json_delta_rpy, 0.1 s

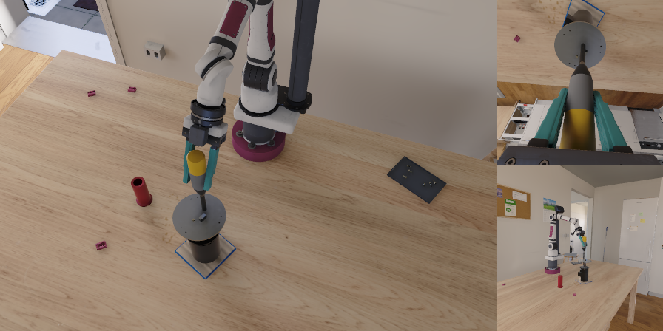R 402 0 341, 50 -2 -87, 2 100 0, 37. Camera 844 283 1118, -54 -20 -82, -34 94 -1

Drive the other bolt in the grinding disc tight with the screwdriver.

{"arm": {"position": {"x": 0.5, "y": 0.1, "z": -0.7}, "grip": 0.34}}
